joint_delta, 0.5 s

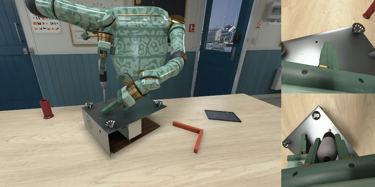R joints 109 44 -109 128 -129 107 -45, 383 -209 255, 9 -21 -97, -99 -9 -7, 31. L joints 54 -7 -60 49 100 -55 131, 505 -195 120, 2 -84 -54, -100 -3 -1, 0. Torso joints 358. Base. Camera 980 -120 364, -93 13 -35, 14 99 -1

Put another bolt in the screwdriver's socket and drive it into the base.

R506495496521480508525489 L500493493479491499499500
